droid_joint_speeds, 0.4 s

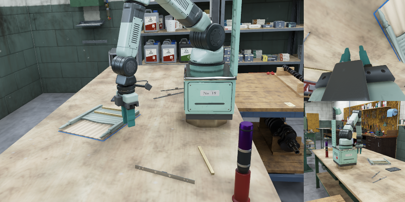R joints -38 44 4 118 -10 18 12, 312 248 855, 0 0 -100, 62 -78 0, 30. Camera 80 1213 1284, 13 -93 -33, -99 -12 -5

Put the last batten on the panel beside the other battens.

[-0.50, -0.02, 0.05, 0.10, -0.14, -0.07, 0.02, 0.68]
